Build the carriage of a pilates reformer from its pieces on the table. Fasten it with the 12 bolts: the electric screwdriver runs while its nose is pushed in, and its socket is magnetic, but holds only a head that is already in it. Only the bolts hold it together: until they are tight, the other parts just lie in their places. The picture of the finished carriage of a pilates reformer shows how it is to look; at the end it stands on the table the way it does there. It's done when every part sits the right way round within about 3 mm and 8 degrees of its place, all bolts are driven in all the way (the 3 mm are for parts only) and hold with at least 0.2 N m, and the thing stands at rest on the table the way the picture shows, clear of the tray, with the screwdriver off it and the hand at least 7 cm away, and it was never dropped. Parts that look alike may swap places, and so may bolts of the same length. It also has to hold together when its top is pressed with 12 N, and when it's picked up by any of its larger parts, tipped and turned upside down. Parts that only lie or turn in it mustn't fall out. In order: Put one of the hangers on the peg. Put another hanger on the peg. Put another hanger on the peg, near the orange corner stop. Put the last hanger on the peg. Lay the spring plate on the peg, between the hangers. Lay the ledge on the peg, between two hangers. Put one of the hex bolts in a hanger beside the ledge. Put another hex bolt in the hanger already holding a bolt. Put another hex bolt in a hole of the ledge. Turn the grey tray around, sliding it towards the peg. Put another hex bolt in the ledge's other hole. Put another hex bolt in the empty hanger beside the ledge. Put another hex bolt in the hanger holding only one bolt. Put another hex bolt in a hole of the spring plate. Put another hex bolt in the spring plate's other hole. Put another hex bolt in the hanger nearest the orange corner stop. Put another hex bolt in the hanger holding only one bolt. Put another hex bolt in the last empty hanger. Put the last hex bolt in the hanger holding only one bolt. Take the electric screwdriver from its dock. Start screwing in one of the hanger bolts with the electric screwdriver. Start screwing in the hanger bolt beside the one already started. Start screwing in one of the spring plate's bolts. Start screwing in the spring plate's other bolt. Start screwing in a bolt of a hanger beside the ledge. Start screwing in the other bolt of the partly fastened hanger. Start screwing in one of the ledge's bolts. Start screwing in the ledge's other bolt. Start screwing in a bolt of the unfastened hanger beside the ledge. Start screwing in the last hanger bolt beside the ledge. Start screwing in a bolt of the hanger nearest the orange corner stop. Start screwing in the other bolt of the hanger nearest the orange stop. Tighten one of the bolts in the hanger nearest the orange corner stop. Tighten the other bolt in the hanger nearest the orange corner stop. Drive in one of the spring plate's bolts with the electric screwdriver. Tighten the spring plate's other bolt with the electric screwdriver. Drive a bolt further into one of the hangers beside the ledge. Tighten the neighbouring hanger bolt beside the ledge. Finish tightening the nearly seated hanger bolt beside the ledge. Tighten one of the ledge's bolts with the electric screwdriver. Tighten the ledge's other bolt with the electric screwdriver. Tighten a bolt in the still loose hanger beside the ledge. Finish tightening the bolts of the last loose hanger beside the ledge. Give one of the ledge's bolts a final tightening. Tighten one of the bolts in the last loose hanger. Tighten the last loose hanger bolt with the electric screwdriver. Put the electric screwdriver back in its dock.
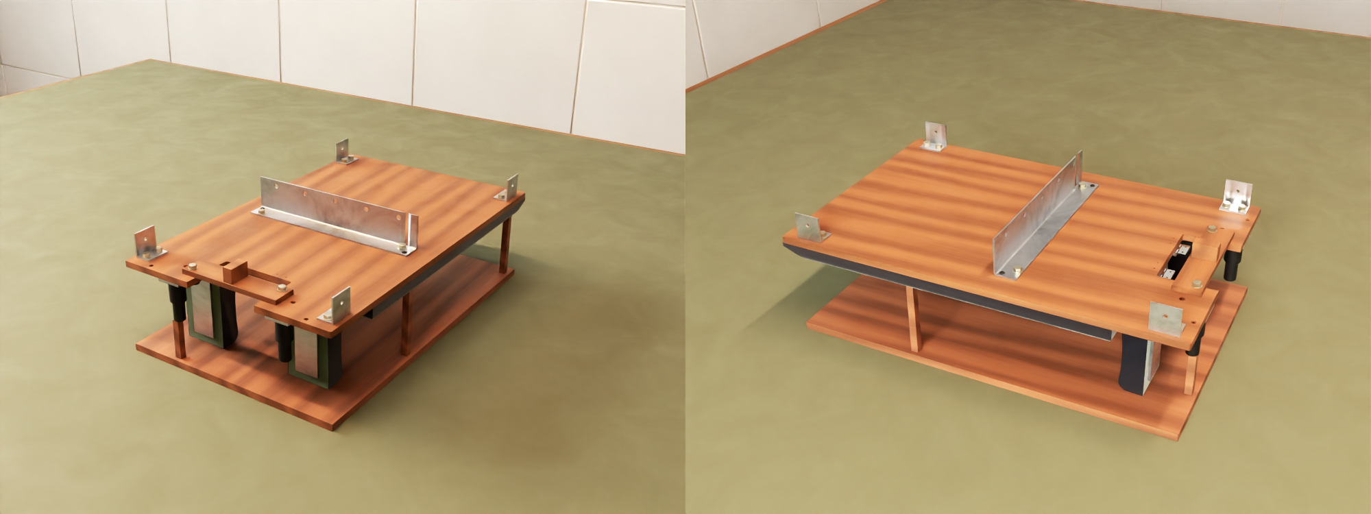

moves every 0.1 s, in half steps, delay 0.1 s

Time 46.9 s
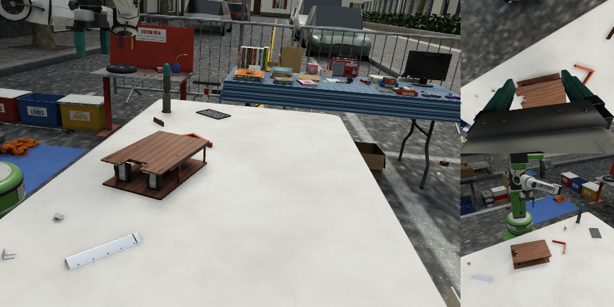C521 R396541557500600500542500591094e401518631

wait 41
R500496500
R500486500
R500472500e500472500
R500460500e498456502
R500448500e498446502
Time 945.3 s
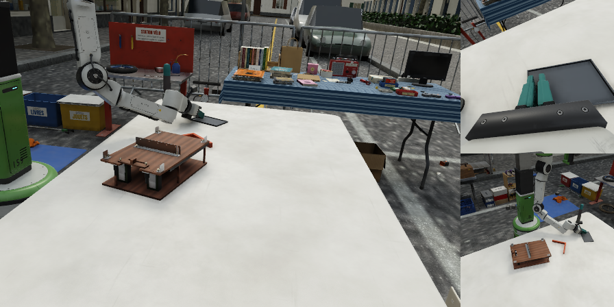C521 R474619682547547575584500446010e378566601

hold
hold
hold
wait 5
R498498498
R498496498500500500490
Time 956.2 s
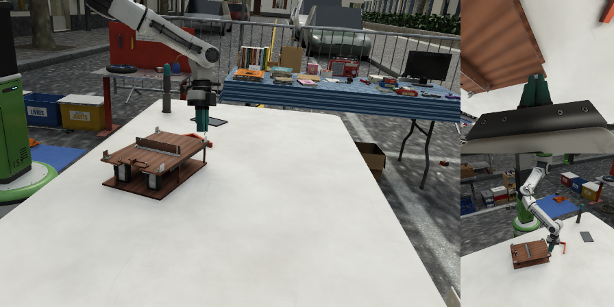C521 R483596551507596473557519580006e412498543

R498510500
R500510500
R500510500
R500510500
R498508500
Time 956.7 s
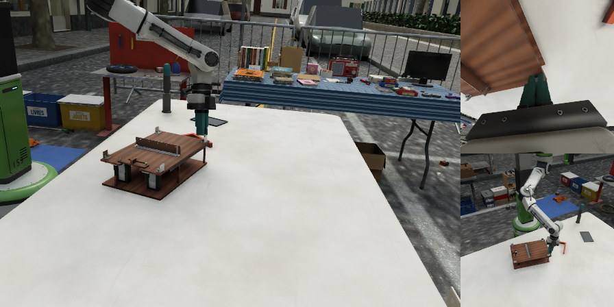C521 R483599550507596473557519580006e412500543

R498506500
R500504500
R500504500
hold
R500504502
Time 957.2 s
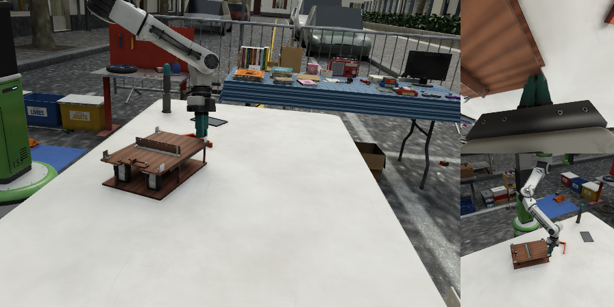C521 R483601550507596473557519580006e413501544

R500504502
R500506500
R498506500
hold
R500500500
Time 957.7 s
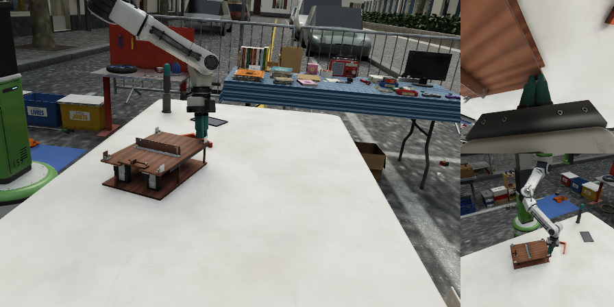C521 R483601550507596473557519580006e413501544

R500498500
hold
hold
hold
hold
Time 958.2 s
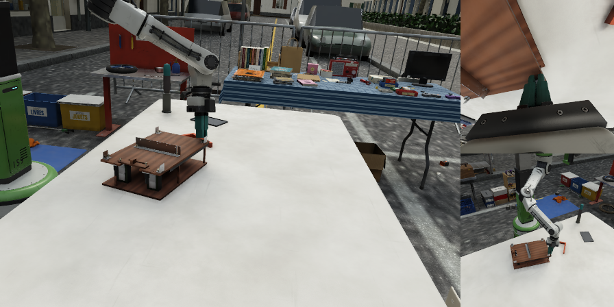C521 R483601550507596473558519580006e413501544

hold
hold
hold
hold
R502502498
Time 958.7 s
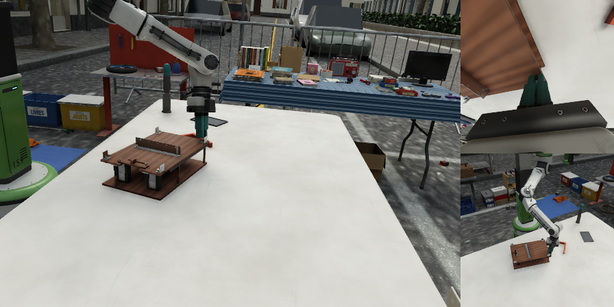C521 R483601550507596473558519580006e413501544

hold
R502502500
R502500502
hold
hold
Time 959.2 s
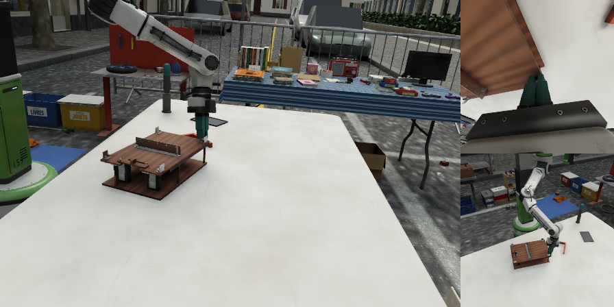C521 R484601551507596473558519580006e413501544

hold
R498500498
hold
hold
hold
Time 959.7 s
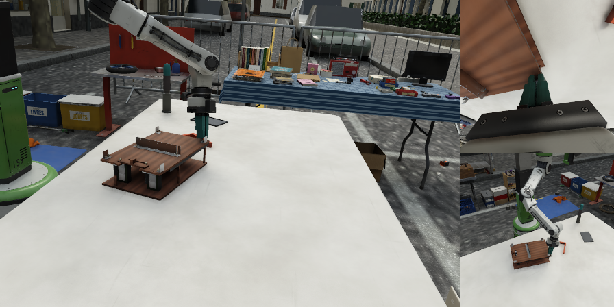C521 R484602550507596473557519580006e413501544

hold
hold
hold
hold
R500500502503500496500
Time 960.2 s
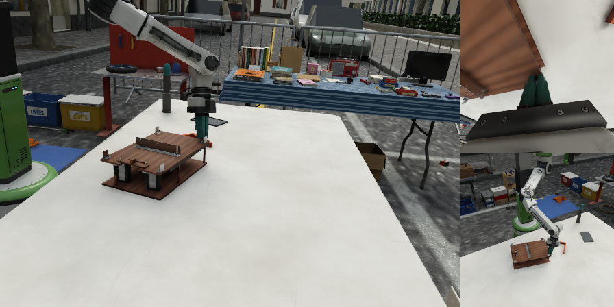C521 R483602550507596473557519580006e413501544

R498500502505500493500
R498500500506500491500
R500500500506500491500
R500500500506500491500
R500502500506500491500
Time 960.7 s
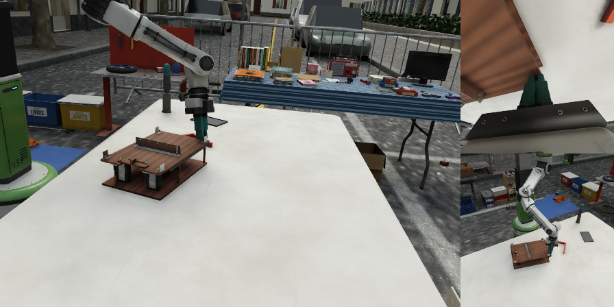C521 R483602550513596477558511580006e409502542

hold
R500500500
hold
hold
hold
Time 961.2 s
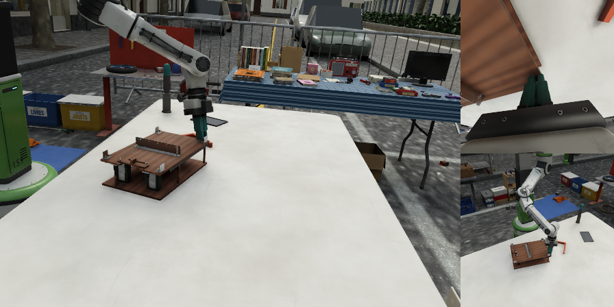C521 R483602550516596479559508581006e407503541

hold
hold
hold
hold
hold
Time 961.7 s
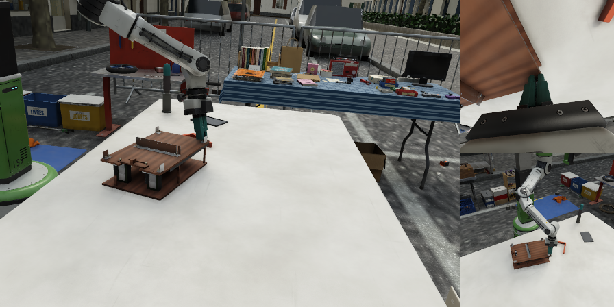C521 R483602550516596479559508581006e407503541

hold
R498500500500500500514
R498500500500500500506
R500500500
hold
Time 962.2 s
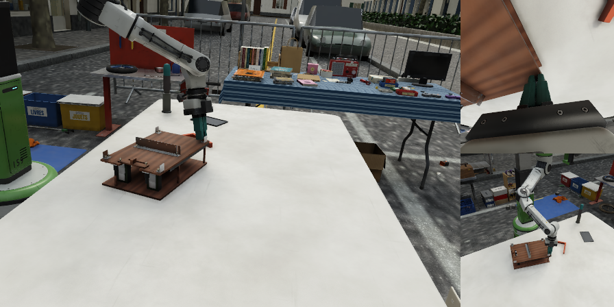C521 R483602550516596479559508581006e406503541

hold
hold
R500498500
R500496500
R498490500500500500528
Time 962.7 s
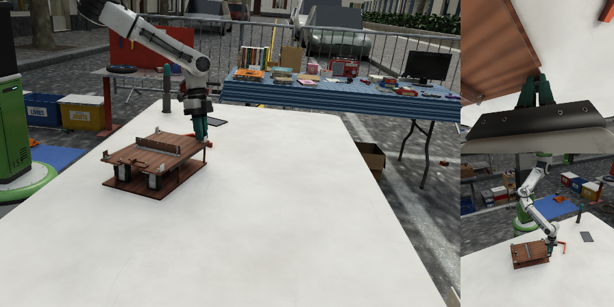C521 R483602550516596479559508581012e407503541

R498480500
R498472500
R498466502
R497466504
R498472502
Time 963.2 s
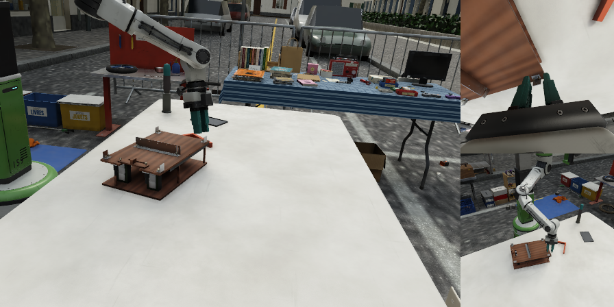C521 R483595551516596479559508581031e406499540

R498482502
R498490502
hold
hold
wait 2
R500500500
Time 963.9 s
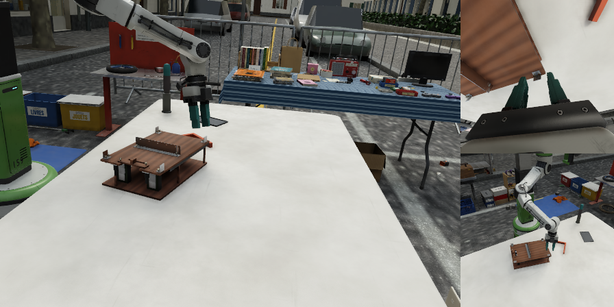C521 R482592551516596479559508581040e405496538

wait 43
R500500500500500500520
R500498498502506500500
R502498498502516498500
R503498496506528499500
R503498494508538499500
R505498493510548500500
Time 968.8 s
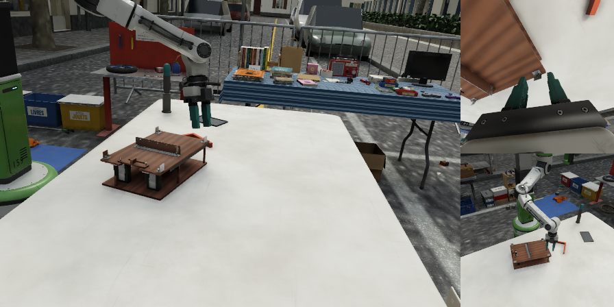C521 R483592550514597479568506573045e405497539

R505500495512554500500
R505500493512556500500e505522509
R505498493512554500500
R505498495512554500500
R505498495512556500500
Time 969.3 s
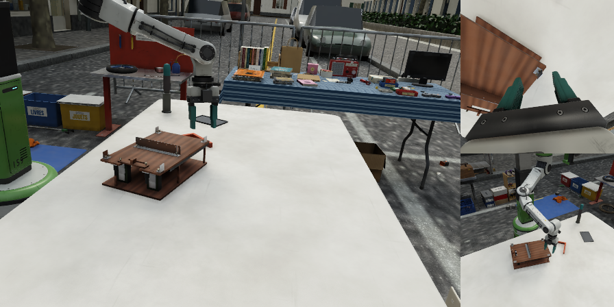C521 R484592548505599485594500533060e407501541

R505500495510556500500
R505500493510554500500
R505498493511552498500
R505498495511550498500
R505498497510540500500
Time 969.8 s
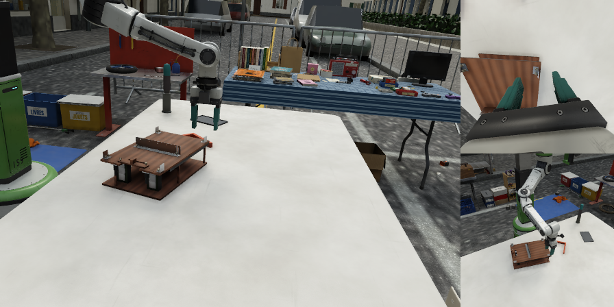C521 R486592547500600495598499482060e408504543

R502498498506526501500
R500498498502514500500
R500500500
hold
R500500500500500500500
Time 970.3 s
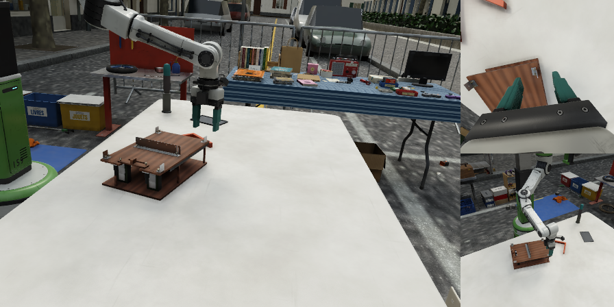C521 R486591546500600500592500460060e409506543

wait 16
R500500502500500500460
R500504502500500500460
R498508502500500500460
R498516500500502500500
R498522500500502498460
R500524502500502498467
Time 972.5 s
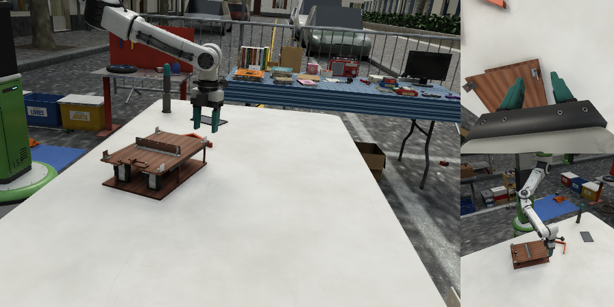C521 R486593546500600500592500460054e409507544

R500522502
R500518500
R500514500
R500510500
R500506500
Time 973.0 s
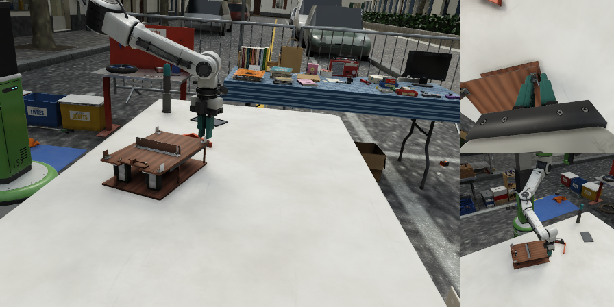C521 R486599546500600500591500459016e409510545

hold
R500500500
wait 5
R500500500500500500484
hold
hold
hold
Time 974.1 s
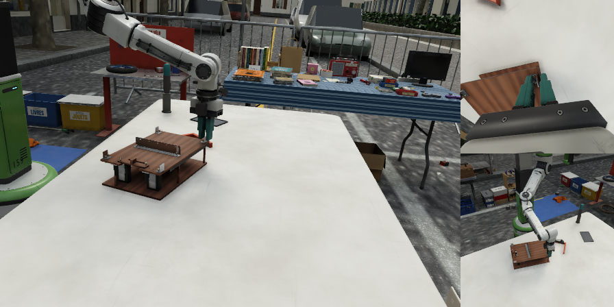C521 R486600546501600500591500459016e410510546

hold
hold
hold
hold
hold
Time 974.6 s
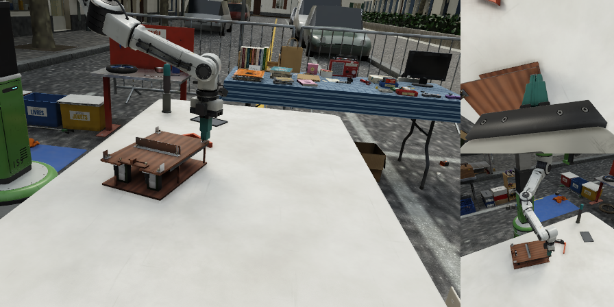C521 R486600546501600500591499459000e410510546

hold
hold
hold
hold
hold
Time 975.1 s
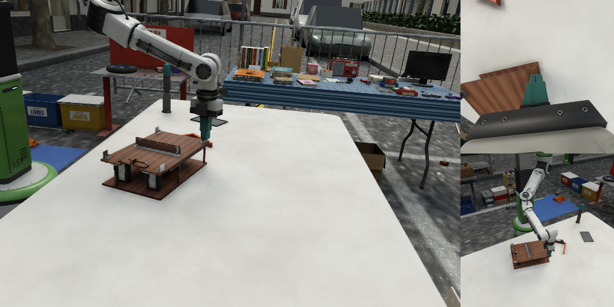C521 R486600546501600500591500459000e410510546

hold
hold
R498498500
R498496500
R500494500
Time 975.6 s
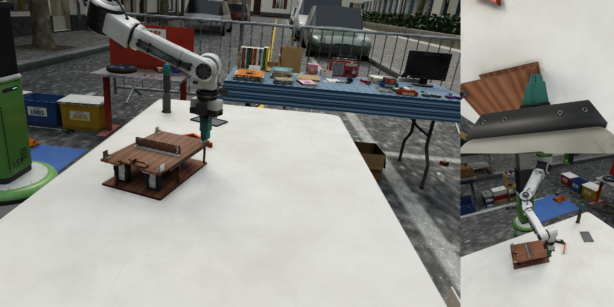C521 R486600546501600500591499459000e409510546

R500492500
R500492500500498502500
R500496500500494502500
R502498502
hold
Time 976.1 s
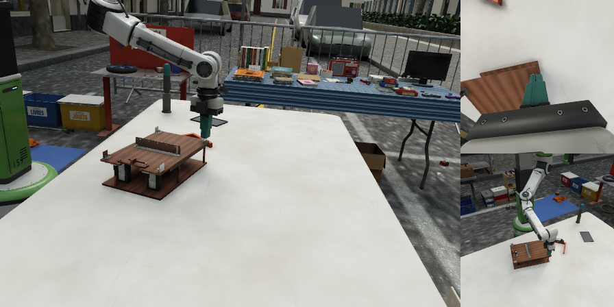C521 R486599546500600500592500461000e410510546

hold
hold
hold
hold
hold
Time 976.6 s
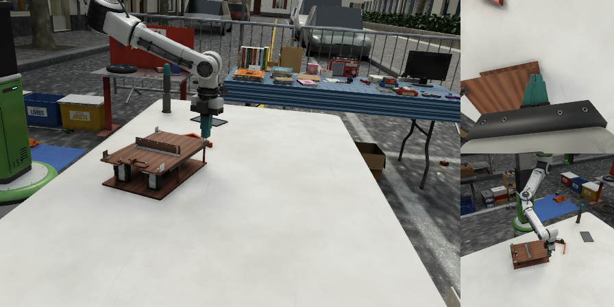C521 R487599547500600500592500461000e410509546

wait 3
R500500500
R500502500
R500504500
R500504500
R500504500
hold
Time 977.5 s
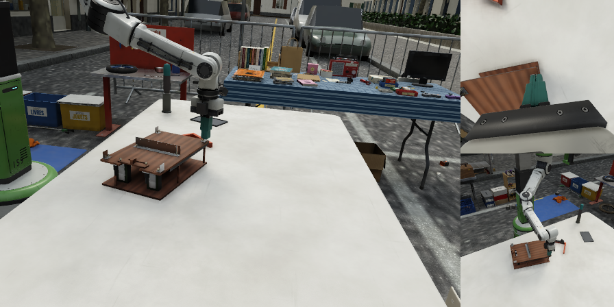C521 R487600546500600500592500461000e410510546

R500502500
R500502500
hold
hold
hold
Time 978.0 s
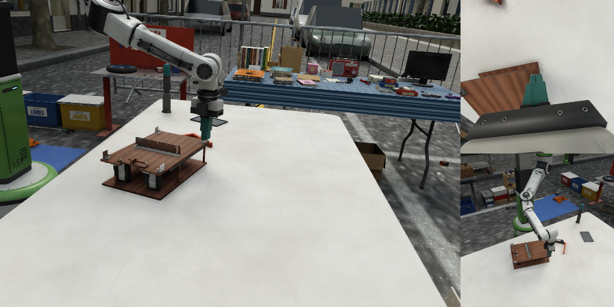C521 R487600546500600500592500461000e410510546

hold
hold
hold
hold
hold
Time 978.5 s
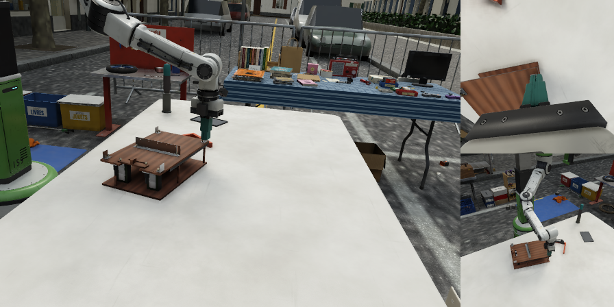C521 R487600546500600500592500461000e410510546

R500500500500498500514
R500500500500498500512
hold
hold
hold
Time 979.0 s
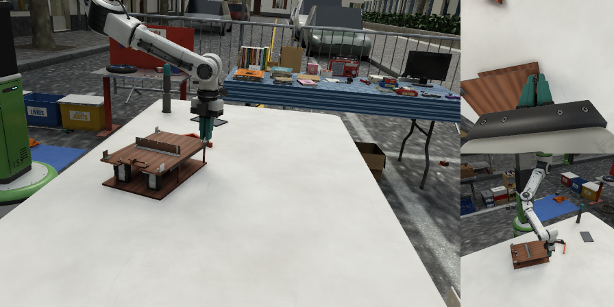C521 R487600546500600500593500462009e410510546

hold
hold
R500494500
R498488500
R498478500
R498472500500502500540
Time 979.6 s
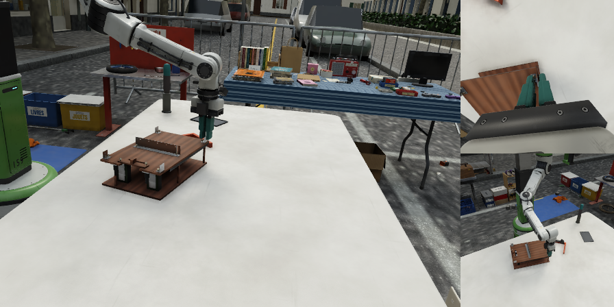C521 R487600546500600500593500462012e410510546

R500468500502500500540
R500466500502500500540
R502470500500500500540
R500478500500500500540
R500488500500500500540
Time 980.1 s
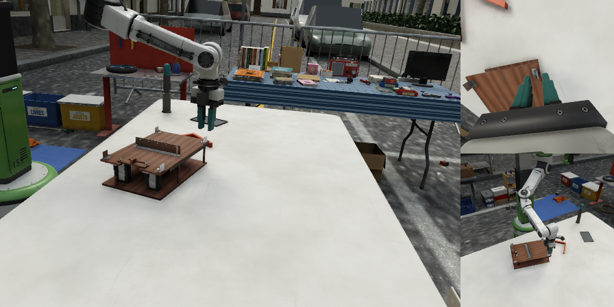C521 R487592546500600500592500462024e409505543

R500496500500500500533
hold
hold
hold
hold
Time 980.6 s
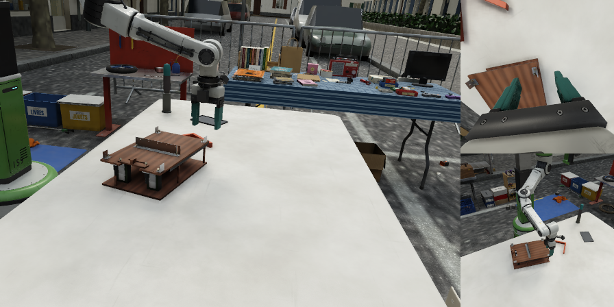C521 R487590546500600500592500462070e409505543

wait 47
R500500500500500500524
R496498510500498500500
R492494523500496500500e490504496
R485490542500492500500
R477488563500490500500
R473484576500486500500
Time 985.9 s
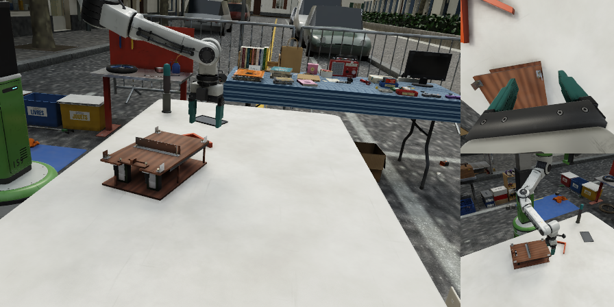C521 R486589550500600500593500464083e407505542

R471482586500484500500
R468482590500484500500
R467482588500484500500
R467482586502484500500
R467484588502484502500e511502506
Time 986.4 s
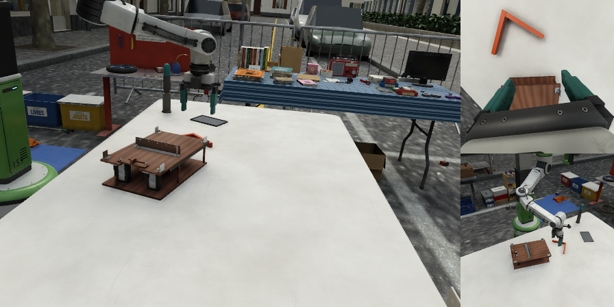C521 R477584574501600500598499478094e405502540

R468484590500484502500
R470480590500484500500
R470480590500484500500
R470482590502484500500
R470482590502484500500
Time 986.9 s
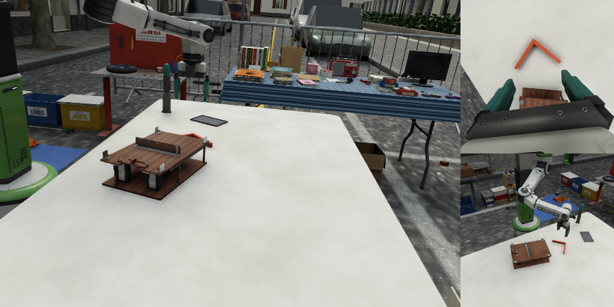C521 R470580596500600500600500492094e411501543

R468480590500484502500e540506529
R466480590500484502500
R464482589500484500500
R464482589500484500500
R468480590500484500500
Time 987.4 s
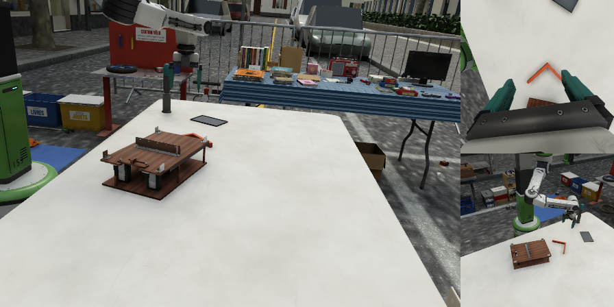C521 R461575620500600500600500507094e422502551

R470482590502484500500
R470482590502484500500e554510560
R470480590500484500500
R470480590500484500500
R470478590500484500500
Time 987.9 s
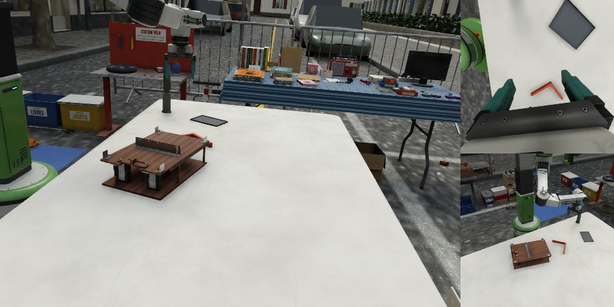C521 R452570647500600500597500524094e437503566

R468480590500484500500e546506585
R468480590500484500500
R470482588500484500500
R470484588500484500500
R468484590502482500500
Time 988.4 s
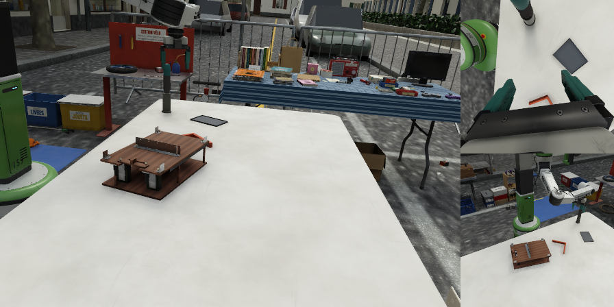C521 R445565669500600500593500536094e450503590

R470480590502484500500
R470478588500484500500e516496596
R471478582500484500500
R473480574500486500500
R477488561502490500500
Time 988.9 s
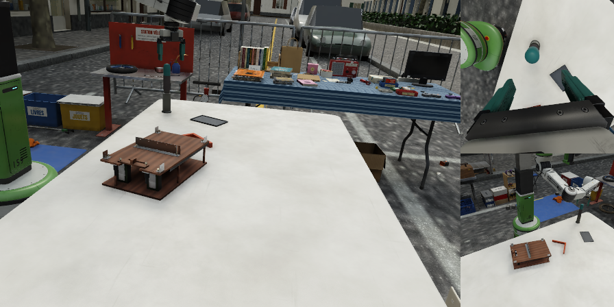C521 R436559696500600500586500552094e456502616

R484498544502492500500
R492502523
R496500510
hold
hold
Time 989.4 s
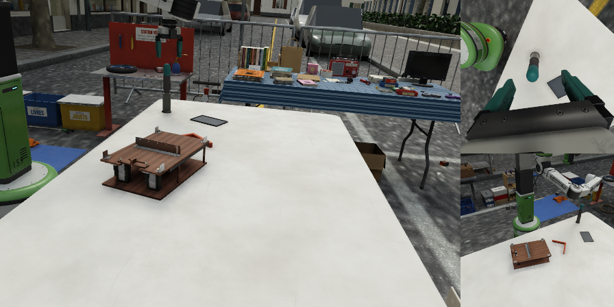C521 R432558706500600500582500557094e456501627

hold
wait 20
R498502498500500500466
R497508495
R495518491500500500460
R494532487500500500460
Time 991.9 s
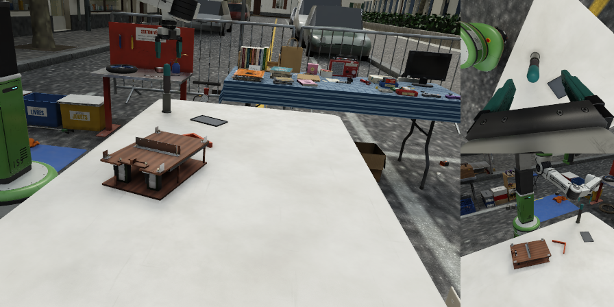C521 R432559705500600500582500557090e456501626

R493544483500500500461
R494552487
R497556493
R498552498
R498546498e490528498
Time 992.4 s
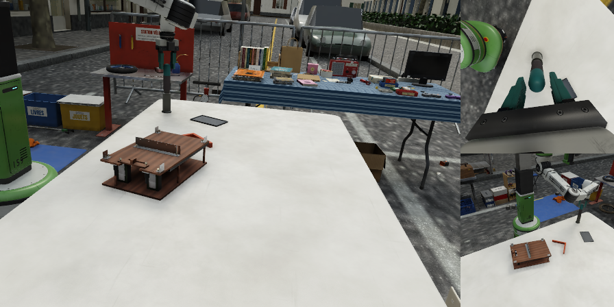C521 R431573702500600500582500557046e454507623

R500538498
R500530500
R500520500
R498512500
hold
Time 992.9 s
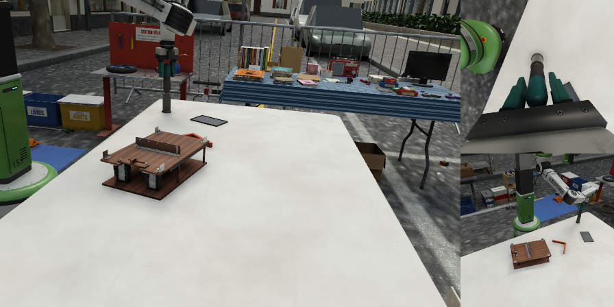C521 R431581702500600500582500557046e453512623

R500500500
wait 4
R500500500500500500460
R500500500500500500460
R500500500500500500460
hold
R500498500500500500460
R498498500500500500464
